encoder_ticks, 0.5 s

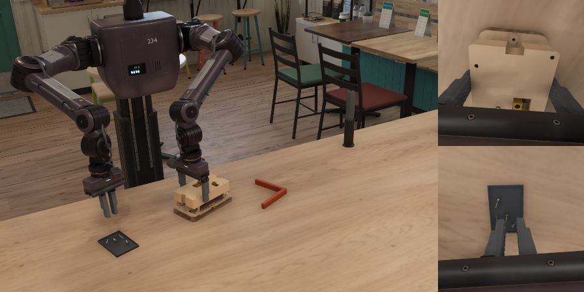R joints 96 42 -115 76 -65 7 -74, 586 -284 884, 10 3 -99, 35 -94 1, 15. L joints 95 2 -125 75 -57 13 -85, 508 8 826, 0 0 -100, -94 -35 0, 98. Torso joints 741. Base. Camera 1919 -507 1662, -84 36 -41, 42 91 -5
3142,2521,741,2916,1309,2127,1206,15,3130,2074,621,2901,1400,2199,1085,98,741,0,0,2048

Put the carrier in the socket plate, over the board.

3142,2520,741,2915,1309,2128,1206,15,3128,2069,620,2893,1399,2202,1082,86,741,0,0,2048
